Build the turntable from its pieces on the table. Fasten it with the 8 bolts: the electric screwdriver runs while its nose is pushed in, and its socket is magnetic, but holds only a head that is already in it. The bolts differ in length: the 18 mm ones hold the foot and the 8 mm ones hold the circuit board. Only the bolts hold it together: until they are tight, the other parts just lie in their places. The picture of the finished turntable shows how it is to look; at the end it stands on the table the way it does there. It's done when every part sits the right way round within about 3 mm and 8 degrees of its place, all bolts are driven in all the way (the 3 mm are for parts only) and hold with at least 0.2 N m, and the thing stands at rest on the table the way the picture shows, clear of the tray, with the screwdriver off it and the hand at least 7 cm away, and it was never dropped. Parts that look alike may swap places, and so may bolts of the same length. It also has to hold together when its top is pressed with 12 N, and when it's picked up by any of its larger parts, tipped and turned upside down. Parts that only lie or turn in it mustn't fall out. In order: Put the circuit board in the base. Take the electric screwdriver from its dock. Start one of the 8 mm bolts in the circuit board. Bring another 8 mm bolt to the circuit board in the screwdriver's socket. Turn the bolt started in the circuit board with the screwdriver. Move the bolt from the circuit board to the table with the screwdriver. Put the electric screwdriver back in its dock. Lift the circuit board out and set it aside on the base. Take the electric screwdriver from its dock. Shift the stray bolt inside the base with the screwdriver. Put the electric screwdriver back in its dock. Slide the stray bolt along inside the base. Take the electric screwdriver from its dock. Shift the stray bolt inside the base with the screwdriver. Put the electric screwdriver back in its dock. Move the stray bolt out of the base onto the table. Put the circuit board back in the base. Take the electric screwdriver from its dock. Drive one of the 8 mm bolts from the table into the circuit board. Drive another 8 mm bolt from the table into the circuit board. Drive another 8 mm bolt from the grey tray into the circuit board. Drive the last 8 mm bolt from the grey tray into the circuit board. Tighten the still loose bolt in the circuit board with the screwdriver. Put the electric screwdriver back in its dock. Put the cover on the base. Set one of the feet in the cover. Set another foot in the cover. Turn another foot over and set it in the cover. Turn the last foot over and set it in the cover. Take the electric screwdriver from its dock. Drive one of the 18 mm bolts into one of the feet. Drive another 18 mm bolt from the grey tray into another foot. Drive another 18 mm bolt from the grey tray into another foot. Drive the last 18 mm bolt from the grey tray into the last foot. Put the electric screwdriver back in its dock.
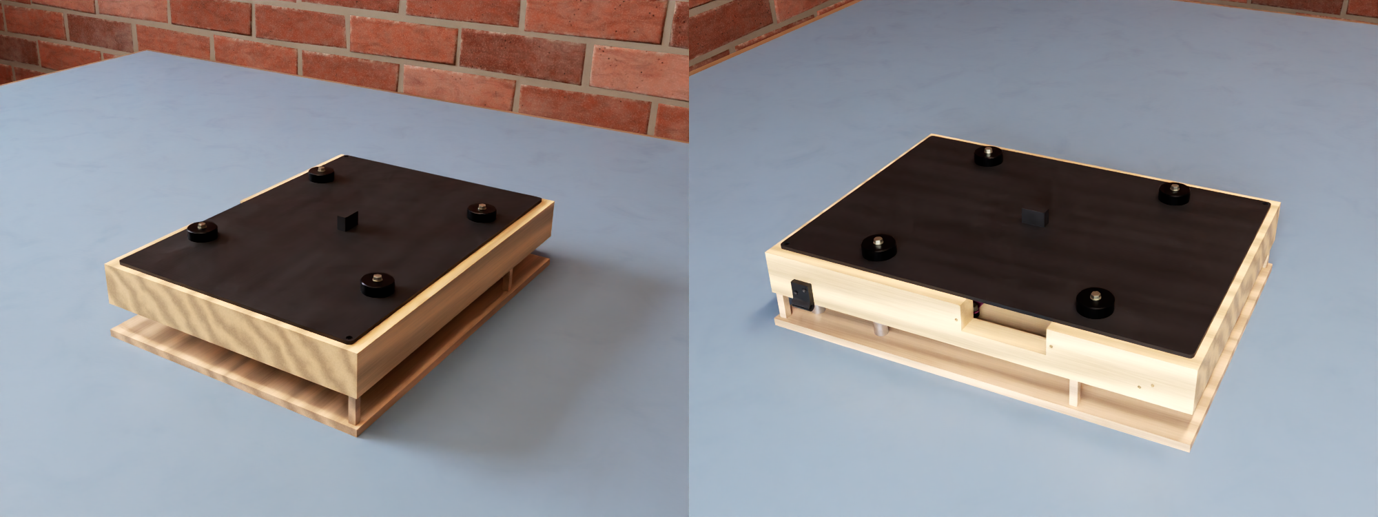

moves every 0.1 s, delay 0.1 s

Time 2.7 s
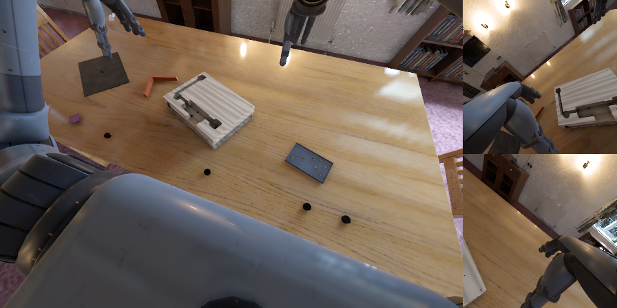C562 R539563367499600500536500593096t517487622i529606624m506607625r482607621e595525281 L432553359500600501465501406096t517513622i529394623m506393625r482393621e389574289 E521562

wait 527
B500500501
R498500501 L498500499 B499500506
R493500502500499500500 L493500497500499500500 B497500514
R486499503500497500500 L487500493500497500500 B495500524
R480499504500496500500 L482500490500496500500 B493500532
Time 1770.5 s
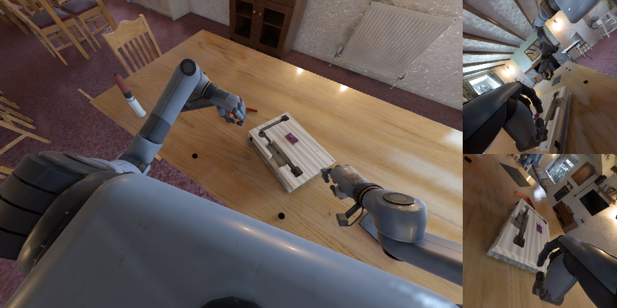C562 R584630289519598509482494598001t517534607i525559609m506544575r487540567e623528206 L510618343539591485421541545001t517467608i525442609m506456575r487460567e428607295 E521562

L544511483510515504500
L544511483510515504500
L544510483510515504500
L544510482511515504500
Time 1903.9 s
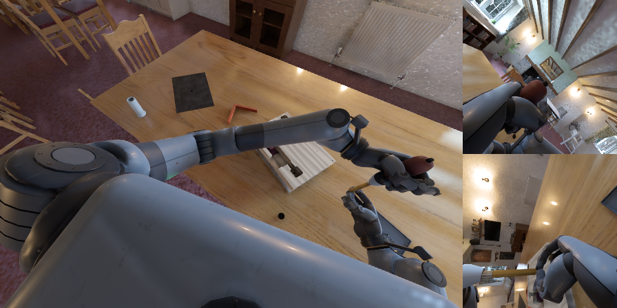C562 R593624283441483579563551559000t518538607i524550609m506544568r487542560e568586156 L594579266509498400400502491000t538442605i524464571m506465570r488469565e477597306 E521562

R501498498492500493500
R501498498493500494500
R500498499495500496500
R500499499
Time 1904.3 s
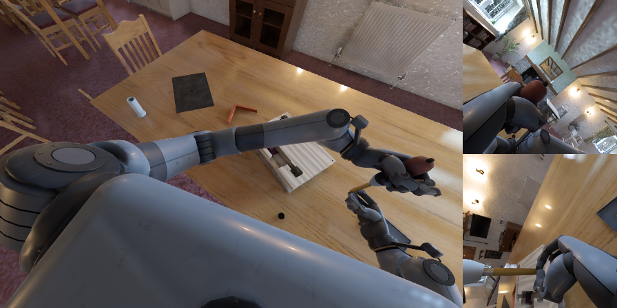C562 R593624282440496580567551553000t518538607i524550609m506544568r487542560e578576154 L594579266509498400400502491000t538442605i524464571m506465570r488469565e477597306 E521562

hold
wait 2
L500500500500500500500
hold
hold
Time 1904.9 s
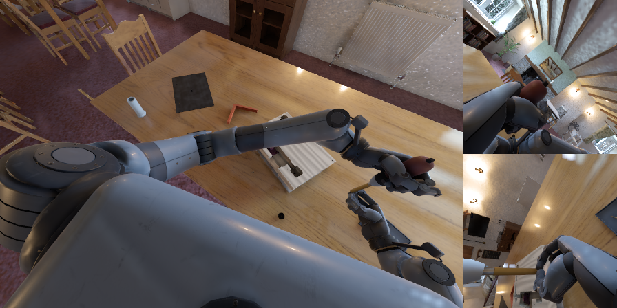C562 R593624282440497580567551553000t518538607i524550609m506544568r487542560e578576154 L594579266509498400400502491000t538442605i524464571m506465570r488469565e477597306 E521562

Rm500500499
R500500500
R500501500t501502499i500498499
Rm500500501
R499501499t501501499m500500502r500500501
Ri500499499m500500503r500499502
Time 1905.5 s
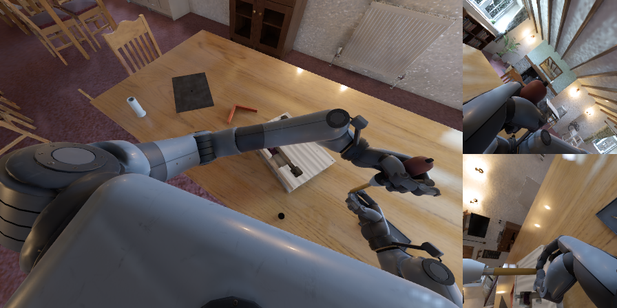C562 R593625282440496580567551553000t518538607i524550609m506544568r487542560e577576154 L594579266509498400400502491000t538442605i524464571m506465570r488469565e477597306 E521562

R500501499r500499503
R500501499t500501500m500500502
R500502500i500499500m500500502r500500502
R500503500t500501500m500500502r500500502
